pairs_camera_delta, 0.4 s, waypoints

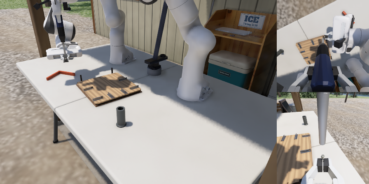R -424 -191 1201, 33 68 -66, -94 15 -32, 2. L -413 -380 1073, -1 87 48, -30 -46 83, 33. Camera 587, 0 -88 -48

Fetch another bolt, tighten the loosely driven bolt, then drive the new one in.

R: position x=+4 y=+11 z=-8 rotation rx=-1.0 ry=+3.4 rz=+0.1 grip=-2 | L: position x=-2 y=+2 z=+1 rotation rx=+0.0 ry=-0.1 rz=+0.1 grip=-33
